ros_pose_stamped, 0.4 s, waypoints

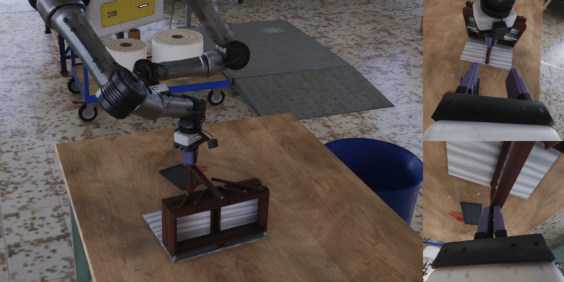R 321 24 181, -1 1 -100, 12 -99 -1, 6. L 167 61 269, 82 -26 -50, -31 -95 0, 54. Base. Camera 1549 -1258 1174, -59 66 -46, 74 67 2
right_pose: {position: {x: 0.3210, y: 0.0243, z: 0.1813}, orientation: {x: -0.998, y: -0.059, z: 0.002, w: 0.003}}
right_gripper: {position: 0.0059}
left_pose: {position: {x: 0.1675, y: 0.0609, z: 0.2689}, orientation: {x: 0.856, y: -0.135, z: 0.493, w: 0.076}}
left_gripper: {position: 0.0544}
base: {forward: 0.0000, left: 0.0000, turn_left: 0.000}

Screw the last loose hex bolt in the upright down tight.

right_pose: {position: {x: 0.3220, y: 0.0241, z: 0.1813}, orientation: {x: -0.911, y: 0.412, z: 0.000, w: 0.004}}
right_gripper: {position: 0.0000}
left_pose: {position: {x: 0.1677, y: 0.0607, z: 0.2689}, orientation: {x: 0.856, y: -0.135, z: 0.493, w: 0.076}}
base: {forward: -0.0001, left: -0.0001, turn_left: 0.000}
